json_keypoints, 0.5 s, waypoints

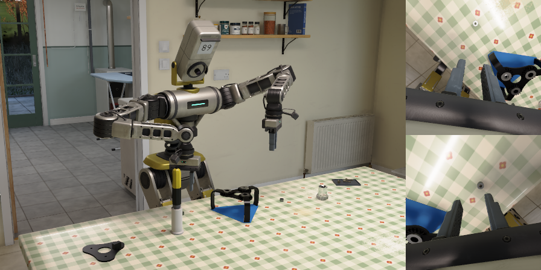R 347 -252 117, 0 0 -100, -76 -65 0, 36. L 438 131 233, 1 0 -100, 50 -87 0, 26. Base. Camera 1661 -1254 703, -75 62 -23, 64 77 0
{"right": {"points": [346.5, -251.9, 237.3, 368.2, -233.8, 117.4, 325.4, -270.3, 117.3]}, "left": {"points": [437.2, 131.2, 353.2, 449.4, 111.4, 233.2, 426.3, 151.6, 233.1]}, "base": [0.0, 0.0, 0.000]}

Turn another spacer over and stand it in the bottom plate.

{"right": {"points": [328.1, -254.0, 175.3, 349.9, -235.8, 55.4, 307.1, -272.3, 55.2]}, "left": {"points": [438.6, 240.5, 416.6, 450.4, 221.2, 296.5, 427.4, 261.4, 296.7]}}
